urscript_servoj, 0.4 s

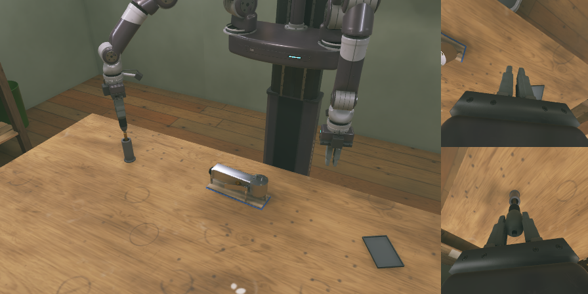R joints 35 60 25 52 0 43 2, 482 -482 226, 0 0 -100, 59 80 0, 34. L joints 19 39 46 93 -4 2 4, 352 288 173, 0 0 -100, -32 95 0, 13. Torso joints 901. Base. Camera 1332 421 861, -72 -40 -56, -48 88 -1
servoj([0.6064, 1.0500, 0.4276, 0.9045, -0.0023, 0.7546, 0.0299]) # right
rq_move(162) # right
servoj([0.3294, 0.6857, 0.7980, 1.6204, -0.0685, 0.0353, 0.0702]) # left
rq_move(221) # left
set_torso([0.901])
set_base([0.000, 0.000, 0.0000])

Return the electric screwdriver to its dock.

servoj([0.6078, 1.1619, 0.4150, 0.8373, -0.0024, 0.7198, 0.0287]) # right
rq_move(255) # right
servoj([0.3302, 0.6860, 0.7981, 1.6207, -0.0684, 0.0347, 0.0694]) # left
set_base([0.000, 0.000, 0.0002])
